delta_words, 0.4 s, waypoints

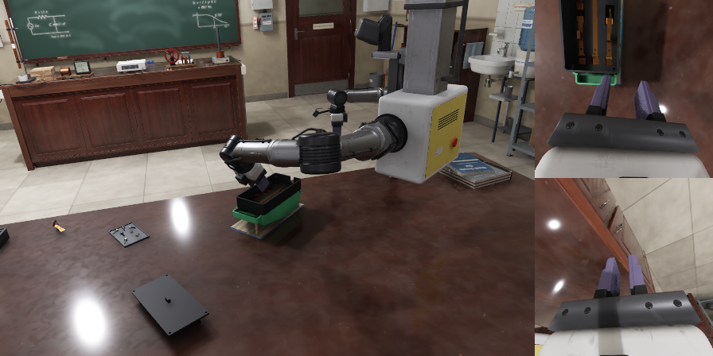R 294 610 1842, 0 100 -2, 12 2 99, 17. L -63 563 1223, 34 83 43, 73 5 -68, 40. Base. Camera 779, -2 41 91, 100 6 0

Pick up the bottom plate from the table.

R right 0 tipaway 0 L left 61 down 22 near 83 tipnear 11 cw 1 tipleft 9 open 4 B500500500
